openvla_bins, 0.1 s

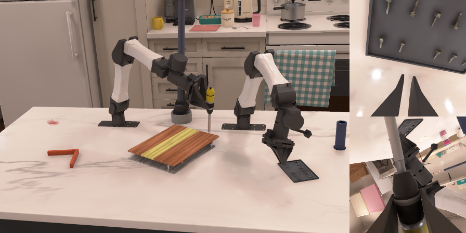R 135 -43 1835, 80 49 -35, 59 -52 62, 32. L 404 168 1730, -20 96 19, 30 25 -92, 11. Camera 1634, -6 -92 -38

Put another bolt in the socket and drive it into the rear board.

130 133 131 129 128 129 93 143 127 134 136 132 119 37
